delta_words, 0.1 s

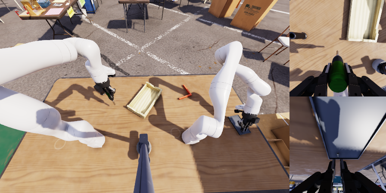R 736 767 218, 10 83 -55, 98 0 18, 12. L -230 547 378, 1 100 1, 88 -1 -48, 33. Camera 1573, 0 84 54, 100 0 0

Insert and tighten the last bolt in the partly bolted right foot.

R up 1 away 3 tipnear 8 tipright 2 L up 1 tipaway 0 close 10
